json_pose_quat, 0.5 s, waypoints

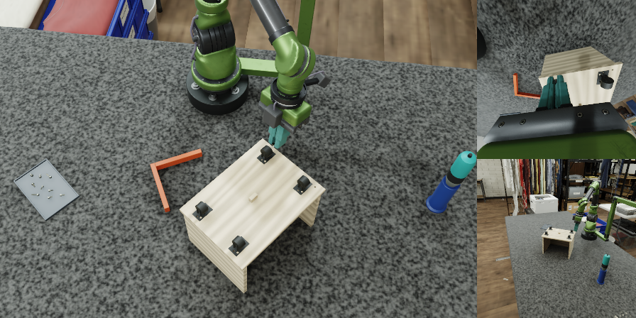R 280 182 207, 11 -8 -99, 61 79 1, 6. Camera 894 192 1108, -52 -8 -85, -13 99 -1
{"arm": {"position": [0.280, 0.182, 0.207], "rotation": [0.065, 0.322, 0.944, -0.019], "gripper": 0.006}}

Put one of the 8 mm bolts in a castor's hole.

{"arm": {"position": [0.282, 0.180, 0.197], "rotation": [0.065, 0.321, 0.945, -0.020], "gripper": 0.000}}
